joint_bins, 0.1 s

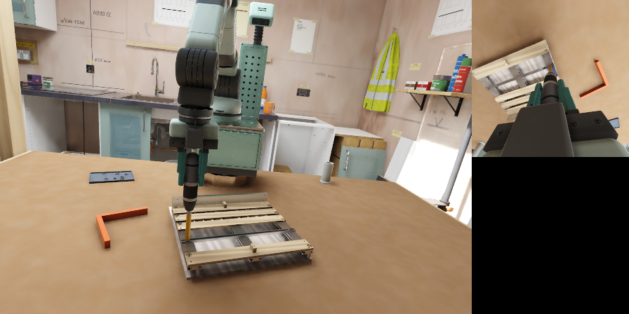R joints 8 42 2 96 -1 41 -12, 512 -88 946, 0 0 -100, 12 -99 0, 31. Camera 1062 -43 1160, -96 8 -27, 5 99 11

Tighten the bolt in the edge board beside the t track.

128 128 128 128 128 128 128 0
